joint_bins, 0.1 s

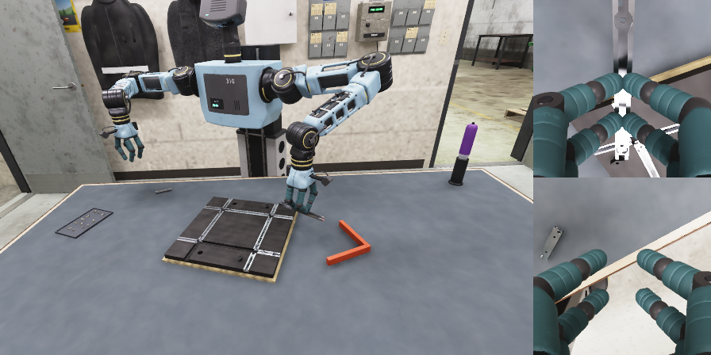R joints 67 86 -71 131 -93 88 -45, 353 -311 143, 0 0 -100, 0 -100 0, 22, tips 19 -19 131, 19 19 131, -19 19 131, -19 -19 131. L joints 40 105 -62 131 85 -66 -159, 305 392 81, 0 -1 -100, 99 -15 0, 0, tips 19 7 128, 19 -7 128, -19 -7 129, -19 7 128. Torso joints 654. Base. Camera 949 681 548, -75 -47 -46, -51 86 -5

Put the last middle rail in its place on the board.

128 128 128 128 128 128 128 51 128 128 128 128 128 128 128 128 128 128 128 128 129 116 133 123 128 119 136 0 128 128 128 128 128 128 128 128 128 128 128 128 128 128 128 128
